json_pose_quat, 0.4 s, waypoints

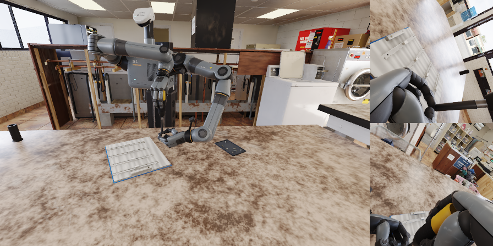R 407 220 1009, 5 2 -100, 100 -4 5, 27, tips 17 27 123, 26 70 124, 6 70 124, -14 42 56. L 409 216 859, -51 -86 3, -76 46 46, 0, tips 16 -39 107, 24 -51 109, 6 -44 70, -13 -41 62. Base. Camera 1150 526 1245, -90 -23 -38, -26 97 2
{"right": {"position": [0.407, 0.220, 1.009], "rotation": [0.009, 0.720, 0.693, 0.025], "gripper": 0.027, "thumb": [0.017, 0.027, 0.123], "index": [0.026, 0.070, 0.124], "middle": [0.006, 0.070, 0.124], "ring": [-0.014, 0.042, 0.056]}, "left": {"position": [0.409, 0.216, 0.859], "rotation": [0.689, 0.479, -0.506, 0.200], "gripper": 0.000, "thumb": [0.016, -0.039, 0.107], "index": [0.024, -0.051, 0.109], "middle": [0.006, -0.044, 0.070], "ring": [-0.013, -0.041, 0.062]}, "base": [0.000, 0.000, 0.000]}

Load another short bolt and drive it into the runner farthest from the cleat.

{"right": {"position": [0.405, 0.220, 1.010], "rotation": [0.008, 0.713, 0.700, 0.025], "gripper": 0.011, "thumb": [0.022, 0.061, 0.109], "index": [0.026, 0.054, 0.120], "middle": [0.005, 0.053, 0.117], "ring": [-0.013, 0.042, 0.056]}, "left": {"thumb": [0.017, -0.040, 0.107], "index": [0.024, -0.049, 0.108], "middle": [0.006, -0.044, 0.071]}}
